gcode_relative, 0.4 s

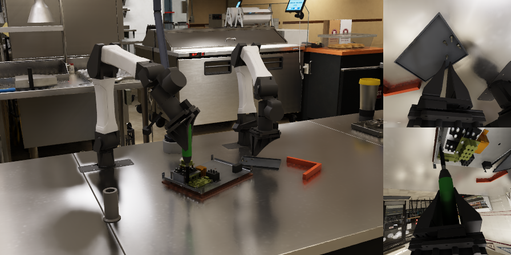R 401 -117 911, 42 48 -77, -75 66 1, 30. L 250 225 789, 0 0 -100, -100 4 0, 9. Camera 1538 -589 1307, -89 38 -26, 40 92 -2

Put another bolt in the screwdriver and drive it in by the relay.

T1 G91 G1 X0.0 Y0.0 Z0.0 A0.0 B0.0 C0.0 S20.3
T2 G91 G1 X1.0 Y0.0 Z-2.1 A0.0 B0.1 C1.8 S8.9
